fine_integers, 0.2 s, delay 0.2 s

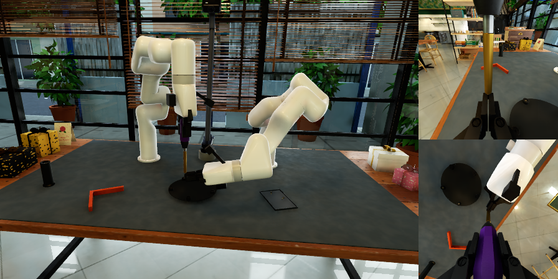R 561 -23 317, -1 0 -100, 86 51 0, 29. L 561 1 141, 0 -98 -19, -100 0 0, 2. Camera 1378 136 528, -95 -9 -29, -10 100 2
56102,-2320,31711,-15480,-27246,-2,2936,56062,124,14112,13546,-13462,11132,165

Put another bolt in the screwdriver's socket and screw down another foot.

56153,-2287,31716,-19541,-24462,15,40,56071,110,14208,13525,-13442,11159,25
